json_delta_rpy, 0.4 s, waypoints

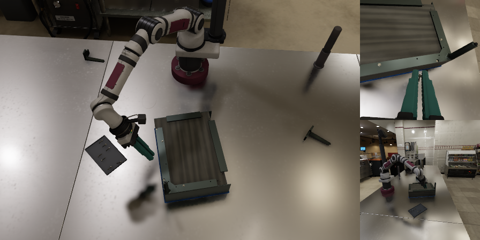R 510 -106 137, 19 55 -81, 98 -7 18, 6. Camera 981 36 1108, -54 -5 -84, -8 100 0

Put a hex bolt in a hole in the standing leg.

{"arm": {"position": {"x": 42.2, "y": 44.1, "z": 8.7}, "rotation": {"roll": 23.5, "pitch": 1.5, "yaw": -10.6}, "grip": 0.00}}
